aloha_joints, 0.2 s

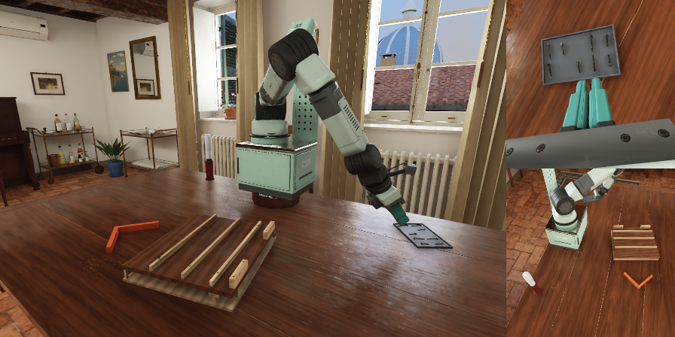R joints -37 64 36 110 59 6 51, 90 469 71, -40 45 -80, 81 58 -8, 6. Camera 928 534 406, -80 -55 -24, -57 82 -1
[-0.652, 1.113, 0.624, 1.928, 1.023, 0.098, 0.884, 0.07]

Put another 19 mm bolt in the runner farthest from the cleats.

[-0.789, 0.943, 0.349, 1.952, 0.986, 0.298, 1.045, 0.07]
